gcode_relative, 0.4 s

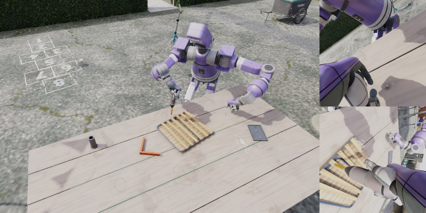R 656 -26 222, 74 25 -63, -56 75 -36, 0, tips 70 93 79, 21 38 85, 5 39 74, -12 43 47. L 341 341 28, 0 0 -100, 50 86 0, 5, tips 18 -32 107, 18 -61 108, 7 -44 75, -10 -40 66. Base. Camera 1641 343 1063, -69 -33 -64, -42 91 -1

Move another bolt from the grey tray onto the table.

T2 G91 G1 X11.7 Y18.3 Z34.7 A0.1 B0.7 C6.6 S4.9
